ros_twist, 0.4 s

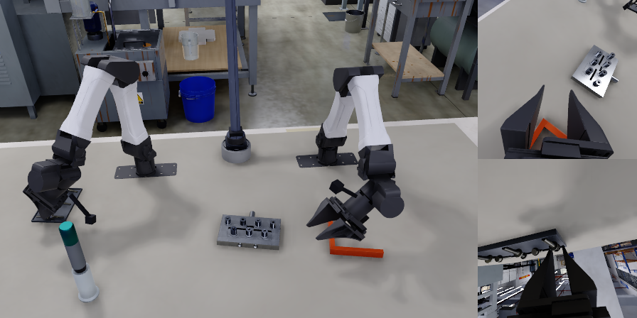R 265 -558 20, -15 -73 -67, 98 -21 1, 18. L 466 160 89, 21 -73 -65, -96 -26 -1, 45. Camera 1211 -80 847, -81 6 -58, 8 100 -1

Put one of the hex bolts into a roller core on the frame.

right_twist: {linear: {x: 0.001, y: -0.005, z: 0.000}, angular: {x: -0.02, y: -0.01, z: 0.00}}
right_gripper: {position: 0.011}
left_twist: {linear: {x: 0.000, y: 0.000, z: 0.000}, angular: {x: 0.00, y: 0.00, z: 0.00}}
left_gripper: {position: 0.045}
